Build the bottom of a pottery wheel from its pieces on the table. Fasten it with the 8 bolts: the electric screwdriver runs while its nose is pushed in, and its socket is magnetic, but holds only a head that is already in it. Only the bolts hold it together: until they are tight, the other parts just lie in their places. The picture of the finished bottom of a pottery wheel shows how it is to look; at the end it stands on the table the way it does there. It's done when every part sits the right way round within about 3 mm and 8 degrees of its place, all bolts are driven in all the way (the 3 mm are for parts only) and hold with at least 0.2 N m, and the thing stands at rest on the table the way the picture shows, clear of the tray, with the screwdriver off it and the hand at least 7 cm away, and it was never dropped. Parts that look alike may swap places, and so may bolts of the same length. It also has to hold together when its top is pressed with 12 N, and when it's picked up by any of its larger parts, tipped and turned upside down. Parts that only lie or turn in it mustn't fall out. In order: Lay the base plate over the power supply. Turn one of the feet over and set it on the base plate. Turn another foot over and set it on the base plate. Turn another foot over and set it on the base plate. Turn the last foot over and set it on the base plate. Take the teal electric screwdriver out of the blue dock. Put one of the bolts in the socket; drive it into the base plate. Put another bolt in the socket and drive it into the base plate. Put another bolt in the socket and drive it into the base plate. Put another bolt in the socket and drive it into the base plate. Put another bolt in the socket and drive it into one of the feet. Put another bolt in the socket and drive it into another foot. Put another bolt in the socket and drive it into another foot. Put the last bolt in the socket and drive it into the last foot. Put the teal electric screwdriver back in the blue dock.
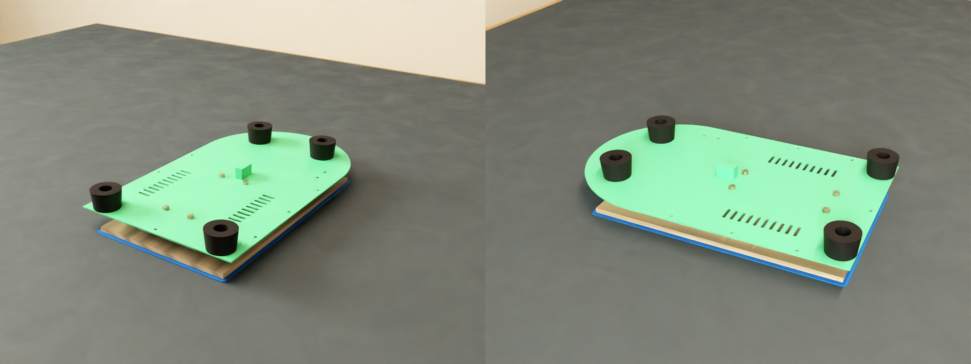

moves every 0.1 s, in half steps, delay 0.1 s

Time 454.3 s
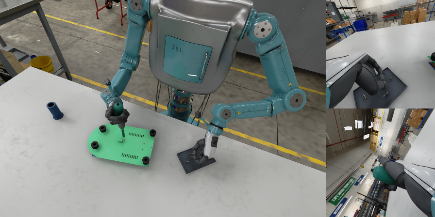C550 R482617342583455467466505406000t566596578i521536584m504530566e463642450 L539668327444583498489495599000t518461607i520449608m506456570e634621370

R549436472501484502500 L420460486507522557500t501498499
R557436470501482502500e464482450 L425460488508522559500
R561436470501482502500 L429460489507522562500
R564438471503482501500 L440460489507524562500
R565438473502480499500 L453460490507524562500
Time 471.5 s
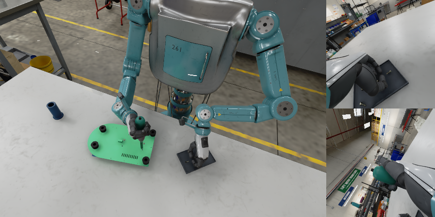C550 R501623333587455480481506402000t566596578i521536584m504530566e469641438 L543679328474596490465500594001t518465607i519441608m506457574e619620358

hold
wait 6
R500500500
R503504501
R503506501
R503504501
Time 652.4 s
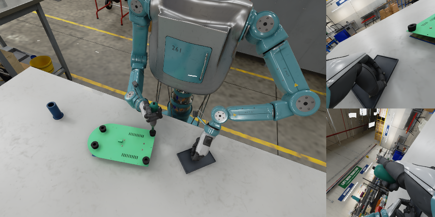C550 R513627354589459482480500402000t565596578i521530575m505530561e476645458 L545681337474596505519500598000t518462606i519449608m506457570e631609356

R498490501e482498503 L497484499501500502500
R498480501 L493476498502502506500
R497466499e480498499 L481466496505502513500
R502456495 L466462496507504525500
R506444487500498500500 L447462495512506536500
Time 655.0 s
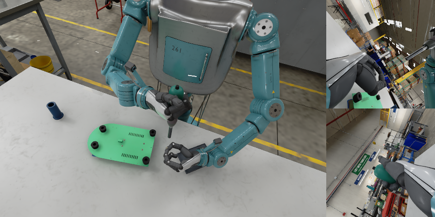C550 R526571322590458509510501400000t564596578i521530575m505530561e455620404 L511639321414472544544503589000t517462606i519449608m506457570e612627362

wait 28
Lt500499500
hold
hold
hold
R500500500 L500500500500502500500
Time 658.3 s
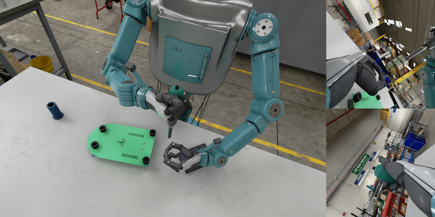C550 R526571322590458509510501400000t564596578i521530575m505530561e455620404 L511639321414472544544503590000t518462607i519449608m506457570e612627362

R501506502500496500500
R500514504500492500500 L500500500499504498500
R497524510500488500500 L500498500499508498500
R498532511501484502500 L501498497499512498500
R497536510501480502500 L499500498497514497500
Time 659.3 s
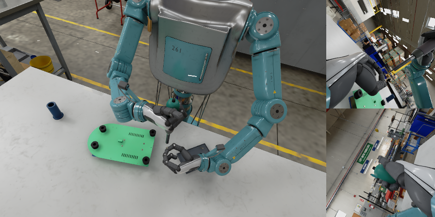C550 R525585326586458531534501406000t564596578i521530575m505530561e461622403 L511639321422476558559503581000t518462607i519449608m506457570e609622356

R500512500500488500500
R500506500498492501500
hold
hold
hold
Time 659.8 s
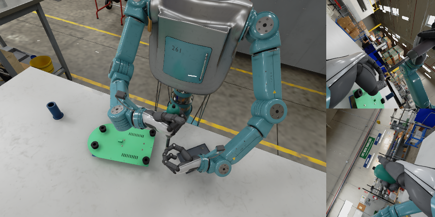C550 R524587326583458537542501409000t564596578i521530575m505530561e463620400 L511639321422477558559503580000t518462607i519449608m506457570e609622355

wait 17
Lt500498499
hold
hold
hold
hold
hold
hold
hold
L500498500
L502494499
L502490499499498498500
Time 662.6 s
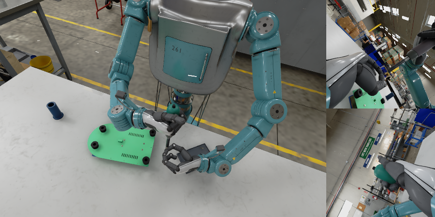C550 R524587326583458537541501409000t564596578i521530575m505530561e463620400 L511639321422477558559503580000t517462607i519449608m506457570e609622355

L502490499
L503492501
L502494499
L500496500498500501500
L499496498
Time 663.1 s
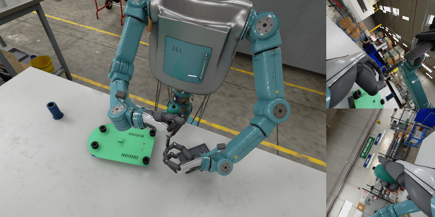C550 R524587326583458537541501409000t564596578i521530575m505530561e463620400 L511637321422477558559503581000t517462607i519449608m506457570e611621355

hold
L501498502
hold
L499498503
hold
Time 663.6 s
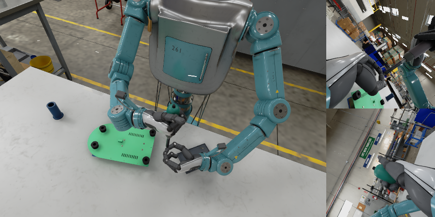C550 R525587326583458537542501409000t564596578i521530575m505530561e463620400 L511637321422478558559504581000t517462607i519449608m506457570e611621355

hold
L501498497
L502498499
hold
L499498503
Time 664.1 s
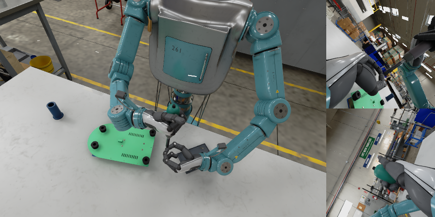C550 R524587326583458537541501409000t564596578i521530575m505530561e463620400 L511636321422478558559504581000t517462607i519449608m506457570e611621355

hold
L498498501
L500498500
hold
L502500499
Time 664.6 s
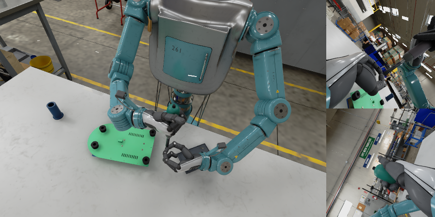C550 R524587326583458537541501409000t564596578i521530575m505530561e463620401 L511636321422478558559504581000t517462606i519449608m506457570e611621355

L502504499
L500508500
L500512500
L500512500
L500508500
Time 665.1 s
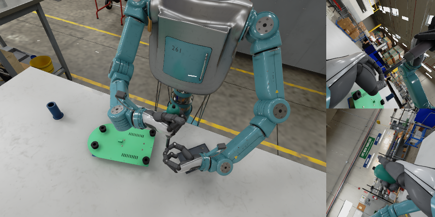C550 R524587326583458537541501409000t565596578i521530575m505530561e463620400 L511638321422478558559504581000t517462606i519449608m506457570e610621355

L499506503
hold
L500500500
hold
L500500500
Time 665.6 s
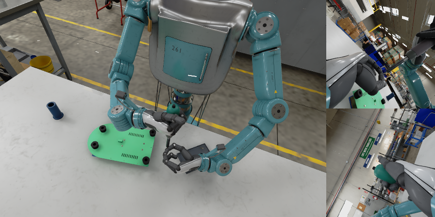C550 R525587326583458537542501409000t565596578i521530575m505530561e463620400 L511639321422478558559504581000t517461606i519450608m506457570e610621355

L500500500
hold
hold
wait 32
L500502500t500500499i500499500
R500498500 L500504500t500503500i499495500m500500502
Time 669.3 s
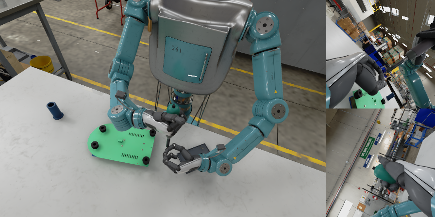C550 R525587326583458537542501409000t565596578i521530575m505530561e463620400 L511639321422478558559504581000t517461606i519450608m506457570e610621355

R495494504501502502500 L502506499t500505500i499491500
R490490506 L504508499t500505500i499491500m500500502
R477490513500506500500 L509508496m500500502
R463490521500510500500 L516508492m500500502
R448498531498514501500e454520548 L524508491495500493500t500501501
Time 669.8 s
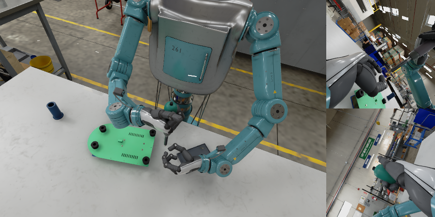C550 R521586328584458534538501408000t565596578i521530575m505530561e458622405 L512640320422478558559504581003t517466606i518440607m506457573e609622355

R435508536498516501500 L527508498489500487500
R426520537500518500500 L528516517480500476500
R421528535500518500500 L524524536474502465500
R419536535499522503500 L527528548466502457500
R419540533499526503500 L529530553462502452500
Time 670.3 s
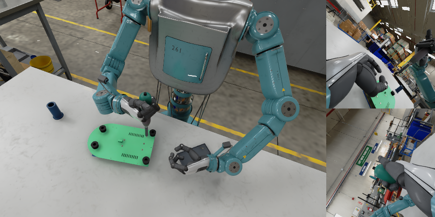C550 R500591337589459518520501402000t565596578i521530575m505530561e447629422 L520647326420510560560505580004t517467607i518439608m506457574e623615355

R417540534500528500500e476522582 L537532552461502449500
R415538535500532500500 L543532546461502449500
R421536535498530501500 L548530535462502452500
R429532532498526501500 L549526528467502459500
R434530528500524500500 L552526523470502462500
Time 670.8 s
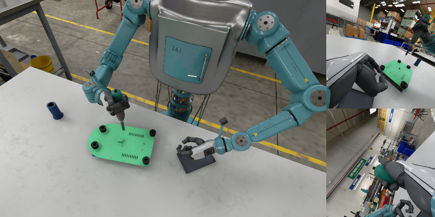C550 R479601345591459493493501400000t565596578i521530575m505530561e444634443 L532657337437561548563505577004t517467607i518439608m506457574e637596352

R435530527500524500500e500504556 L554526518470502462500
R434530530500524500500 L560528516470502462500
R432532530498524501500 L566530515470500460500e492428479
R434532530498524501500 L573534512468500455500e495448487
R445532525500522500500 L573540511466502451500e495470491
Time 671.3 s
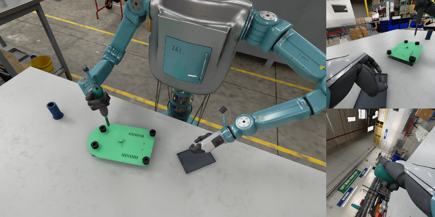C550 R463609351587459475473501404000t565596578i521530575m505530561e446636457 L547664340459587529564505577004t517467607i518439608m506457574e637577346

R460534518500516500500 L561544509467504453500e491496493
R478532509501510502500 L542542508472502460500e481516490
R493530503 L522542507476502466500e471530486
R498524501 L506534504482502475500
R500516500500500500500 L499526503487500483500e475528490
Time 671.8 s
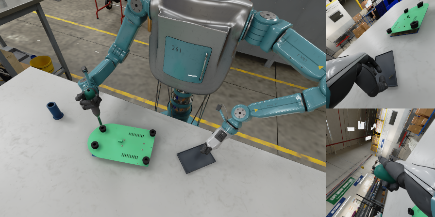C550 R455618354584459465463501407000t565596578i521530575m505530561e450637460 L560676340496600503566501575004t517467607i518439608m506457574e632581344

R500508500 L497514503492500490500
hold
hold
hold
hold
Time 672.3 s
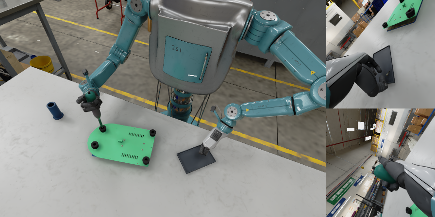C550 R455620354584458465462501407000t565596578i521530575m505530561e450637460 L560678341500600499566501575004t517467607i518439608m506457574e630583343

hold
hold
hold
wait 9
R500500500
R501504502
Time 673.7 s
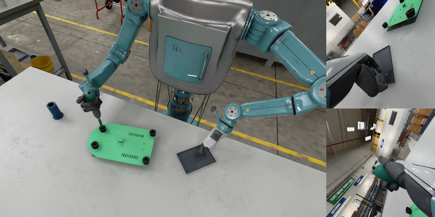C550 R455620354584458465462501407000t565596578i521530575m505530561e450637460 L560678341500600499566501575004t517467607i518439608m506457574e630583343

R501508502
R501510502
R500510500
R498508501
R498504501
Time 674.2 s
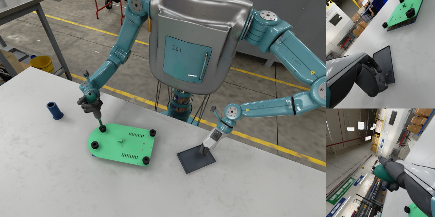C550 R455622355584458465462501407000t565596578i521530575m505530561e451638459 L560678341500600499566501575004t517467607i518439608m506457574e630583343

R500502500
R500502500
R500502500
R500502500
R500502500
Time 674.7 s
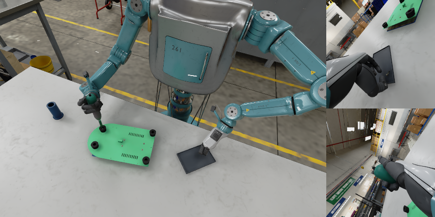C550 R454623355584458465462501407000t565596578i521530575m505530561e452638459 L560678341500600499566501575004t517467607i518439608m506457574e630583343

R502504499
hold
R499506498
hold
hold
R500504500
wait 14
R500502500
R500496500
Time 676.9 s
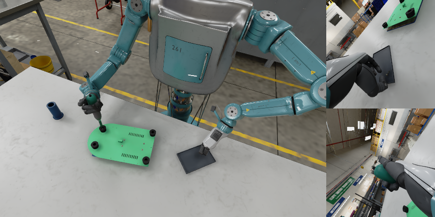C550 R455623354584459465462501407000t565596578i521530575m505530561e451638459 L560678341500600499566501575004t517467607i518439608m506457574e630583343

R499492503
R501488502
R502486499
R502488499
R500488500
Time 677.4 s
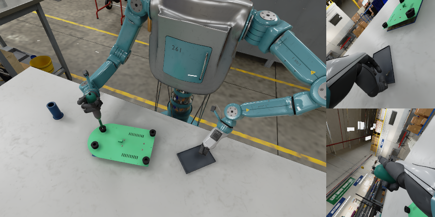C550 R455621355584459465463501407000t565596578i521530575m505530561e451638460 L560678341500600499566501575004t517467607i518439608m506457574e630583343

R500488500
hold
hold
hold
hold
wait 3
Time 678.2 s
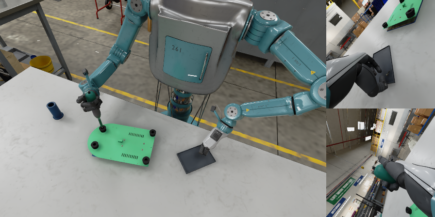C550 R455620355584458465462501407000t565596578i521530575m505530561e451638460 L560678341500600499566501575004t517467607i518439608m506457574e630583343

hold
hold
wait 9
R500502500
R498506501
R498508501
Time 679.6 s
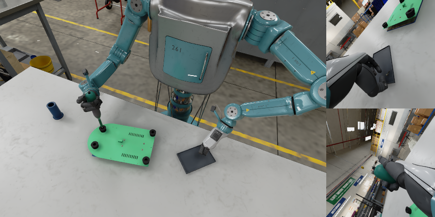C550 R454621355584458465462501407000t565596578i521530575m505530561e451638460 L560678341500600499566501575004t517467607i518439608m506457574e630583343

R500510500
R499510498
R499508498
R500506500
hold
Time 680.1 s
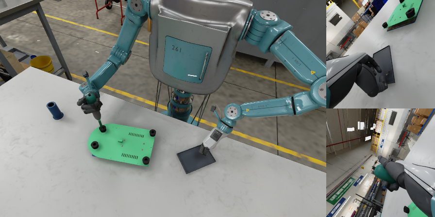C550 R454623354584458465462501407000t565596578i521530575m505530561e452638459 L560678341500600499566501575004t517467607i518439608m506457574e630583343

hold
R502500499
R502502499
R500502500
R500504500
hold
R500506500
hold
hold
R500504500
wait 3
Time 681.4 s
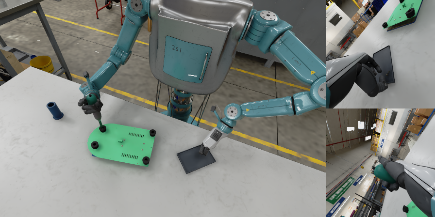C550 R455623354584459465463501407000t565596578i521530575m505530561e452638459 L560678341500600499566501575004t517467607i518439608m506457574e630583343

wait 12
R500500500
R500494500
R498492501
R498486501
R500484500
R500486500
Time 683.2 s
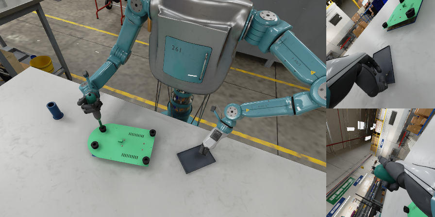C550 R454621354584459465463501407000t565596578i521530575m505530561e451638459 L560678341500600499566501575004t517467607i518439608m506457574e630583343

R500486500
hold
R502494499
hold
hold
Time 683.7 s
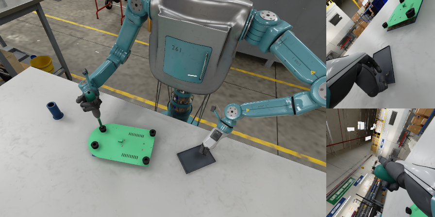C550 R455619354584459465462501407000t565596578i521530575m505530561e451638460 L560678341500600499566501575004t517467607i518439608m506457574e630583343

hold
hold
hold
hold
hold
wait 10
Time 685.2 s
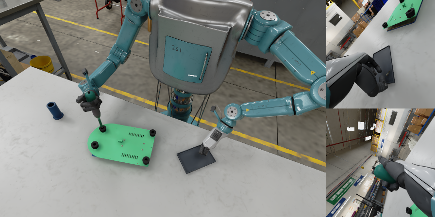C550 R455619354584458465462501407000t565596578i521530575m505530561e451638460 L560678341500600499566501575004t517467607i518439608m506457574e630583343

R500500500
R500506500
R498510501
R498512501
R500510500
R503508501e494500502
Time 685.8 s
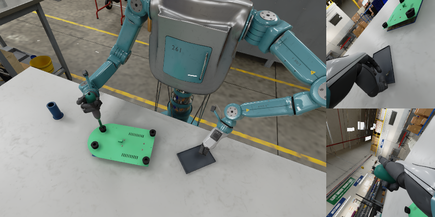C550 R454622354584458465462501407000t565596578i521530575m505530561e452638459 L560678341500600499566501575004t517467607i518439608m506457574e630583343

R501506502
R500504500
hold
R502502499
hold
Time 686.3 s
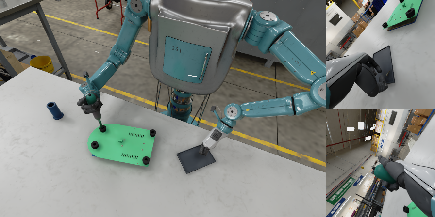C550 R454623354584458465462501407000t565596578i521530575m505530561e451638459 L560678341500600499566501575004t517467607i518439608m506457574e630583343

R500502500
R500504500
R500506500
hold
R500506500
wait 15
R498502501
R498498501
R497494499
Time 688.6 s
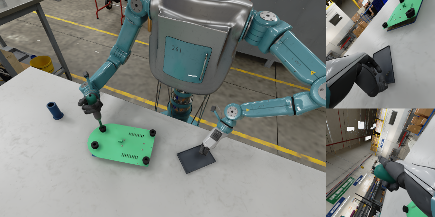C550 R455623355584459465462501407000t565596578i521530575m505530561e451638459 L560678341500600499566501575004t517467607i518439608m506457574e630583343

R498492501
R500486500
R502486499
R502486499
R500488500
